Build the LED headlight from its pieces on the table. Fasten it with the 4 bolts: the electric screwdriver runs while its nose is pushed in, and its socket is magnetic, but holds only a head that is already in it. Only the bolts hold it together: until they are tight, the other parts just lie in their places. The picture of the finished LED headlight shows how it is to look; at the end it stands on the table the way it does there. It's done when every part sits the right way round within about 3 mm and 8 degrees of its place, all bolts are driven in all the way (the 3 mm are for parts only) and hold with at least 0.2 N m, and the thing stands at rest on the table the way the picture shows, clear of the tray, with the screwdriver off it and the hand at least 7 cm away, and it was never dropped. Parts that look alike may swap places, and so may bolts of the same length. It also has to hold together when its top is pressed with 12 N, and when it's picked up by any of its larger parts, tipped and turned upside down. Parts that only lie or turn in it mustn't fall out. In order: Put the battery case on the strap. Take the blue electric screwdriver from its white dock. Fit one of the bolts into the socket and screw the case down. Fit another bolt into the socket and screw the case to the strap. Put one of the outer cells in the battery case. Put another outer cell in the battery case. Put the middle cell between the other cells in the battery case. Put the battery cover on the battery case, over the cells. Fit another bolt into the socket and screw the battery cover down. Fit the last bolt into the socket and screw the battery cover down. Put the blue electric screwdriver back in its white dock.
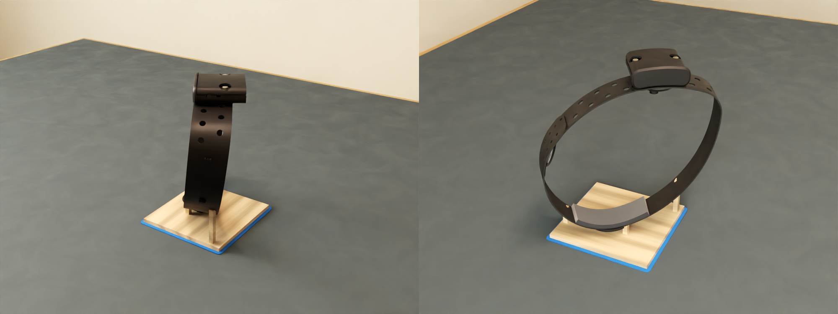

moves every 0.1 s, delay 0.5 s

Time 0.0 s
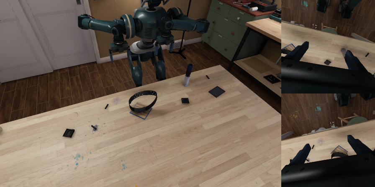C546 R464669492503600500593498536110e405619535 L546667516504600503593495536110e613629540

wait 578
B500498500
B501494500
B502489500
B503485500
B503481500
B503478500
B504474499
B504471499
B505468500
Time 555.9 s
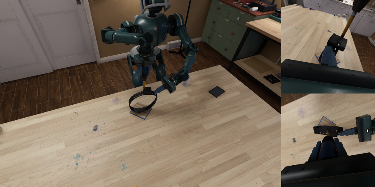C546 R505656438503600499596498527038e452619486 L522689434412533465463499593000e598668524

R500506499
hold
hold
R500506500
hold
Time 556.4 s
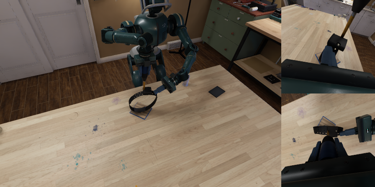C546 R505657438503600499596498527038e452619486 L522689434412533465463499593000e598668524

hold
R500506499
hold
hold
R500506500
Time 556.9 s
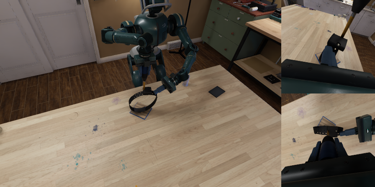C546 R505657438503600499596498527038e452619486 L522689434412533465463499593000e598668524

hold
hold
R500506499
hold
R500507499
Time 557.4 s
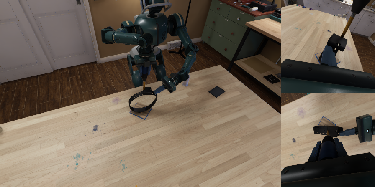C546 R505657438503600499596498527038e452620486 L522689434412533465463499593000e598668524

hold
R500506500
hold
hold
R500506499
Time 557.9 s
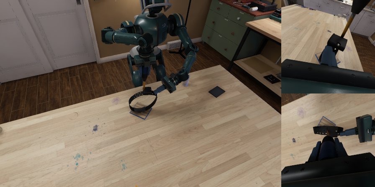C546 R505657438503600499596498527038e452620486 L522689434412533465463499593000e598668524

hold
hold
R500506500
R500507500
hold
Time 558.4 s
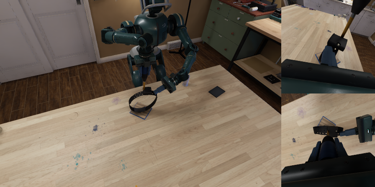C546 R505657438503600499596498527038e452620486 L522689434412533465463499593000e598668524

hold
hold
hold
hold
R500505499
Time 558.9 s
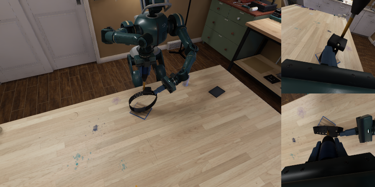C546 R505657438502600499596498528038e452620486 L522689434412533465463499593000e598668524

R500501499
R500497500
R500494500
R501490500
R501482501
R501480502
R500488501
hold
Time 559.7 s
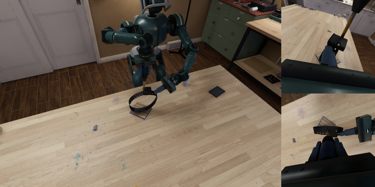C546 R505656438503600500596498527038e453619486 L522689434412533465463499593000e598668524

hold
hold
hold
hold
hold
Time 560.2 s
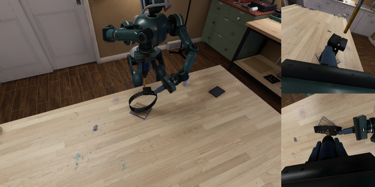C546 R505650438503600500596497527038e455617487 L522689434412533465463499593000e598668524

hold
hold
hold
R500499500
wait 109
R500497500 L500499500
R500489500 L503494502
R501480500 L507487503
R501475501 L515481507
R500477501 L522480512501500499540
R500485500 L531484519502499496500
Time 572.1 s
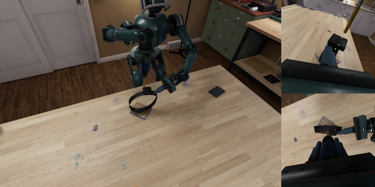C546 R505650438503600500596497527038e455617487 L522689434412533465463499593000e598668524

R500494500 L535489526504499492500
L539495531506499489500
L540498534507500488500
L542500536507500488500
L542501536507499487500
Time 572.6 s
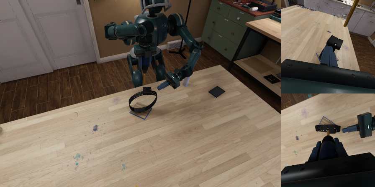C546 R505641438503600500596497527038e459613488 L531681439413536465462499593008e611663527

L543501535507499487500
L543500536507499487500e526474528
L543500537507499487500
L543499537508499487500
L543500537508499487500
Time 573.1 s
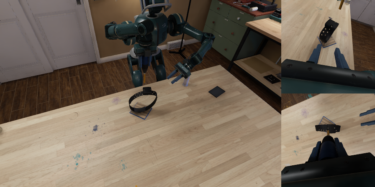C546 R505641438503600500596497527038e459613488 L553679457424557468460497591040e632650540

L543499536507500487500
L543499535507500486500
L543499534508499486500e511485528
L543499535508499487500
L543498537508499487500
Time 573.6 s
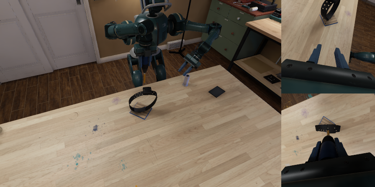C546 R505641438503600500596497527038e458613488 L575679476440576475456495590040e645639556

L544498539507499487500
L544498539507499486500
L545498538508499486500e506496529
L545498536508499487500
L545498536507499487500
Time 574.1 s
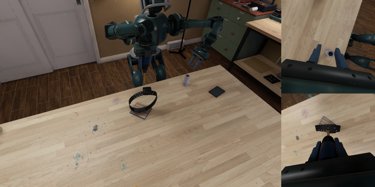C546 R505641438503600500596497527038e459613488 L597679494460590485453494588040e651633571

L544498537507499487500
L540498534507499488500
L533498528506500490500
L519498516504500493500
L507499506
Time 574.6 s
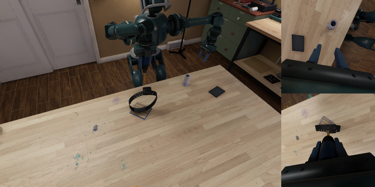C546 R505641438503600500596497527038e459613488 L620678514482598495450495586040e655633588

L501499501501500499500
L501500500
hold
B500503500
B500509500
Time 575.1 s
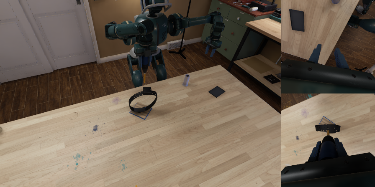C546 R505641438503600500596497527038e459613488 L633677526497600503448496585040e656635596

B500518500
B500525500
B500529500
B500529500
B500526500
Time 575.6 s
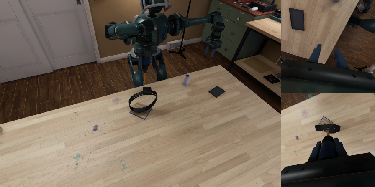C546 R506641438503600500596497527038e460613488 L634677526497600503448495585040e657635596

B500520500
B500511501
hold
hold
hold
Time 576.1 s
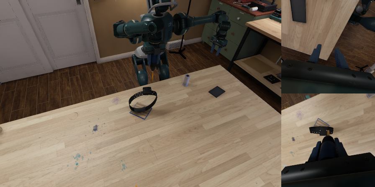C546 R519641444503600500596497527038e473613493 L648677531497600503448495585040e670635601

hold
hold
hold
hold
hold
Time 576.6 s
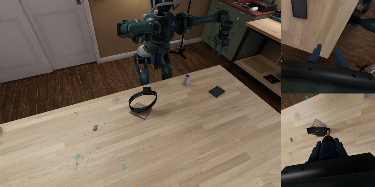C546 R522641444503600500596497527038e476613494 L650677532497600503448495585040e673635603

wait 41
R508502506500503500500
R520506514500508500500
R531510522500512500500e505493503
R537512527500515500500
R539513530500516500500
R538513531500517500500e512495501
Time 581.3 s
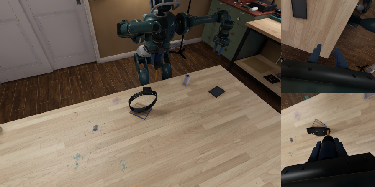C546 R522641445503600500596497527038e476613494 L650677532497600503448495585040e673635603

R538513531500517499500
R538513532500516499500
R539514532500516500500
R539514531500516500500e525494503
R539514530500517500500
